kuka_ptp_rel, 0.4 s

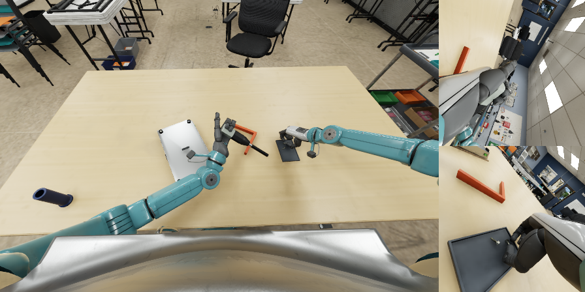R joints 64 56 -97 75 111 -12 -38, 525 -323 761, 9 7 -99, 83 55 11, 3, tips 18 34 106, 18 60 109, 7 44 74. L joints 24 9 -62 82 66 39 107, 484 -60 990, 37 -48 79, -86 13 49, 0, tips 66 -94 80, 21 -40 76, 5 -37 73. Torso joints 326. Base. Head -1 58. Camera 130 -1 1368, 53 -1 -84, -2 -100 0

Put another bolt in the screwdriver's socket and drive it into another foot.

R: PTP_REL {A1 0.83, A2 0.01, A3 -1.36, A4 0.34, A5 0.39, A6 0.61, A7 0.23}
R: GRIP(0.2)
R: SET_index({index_x 1.6, index_y -4.5, index_z 0.0})
L: PTP_REL {A1 -0.02, A2 0.02, A3 -0.04, A4 -0.01, A5 -0.03, A6 0.06, A7 0.04}
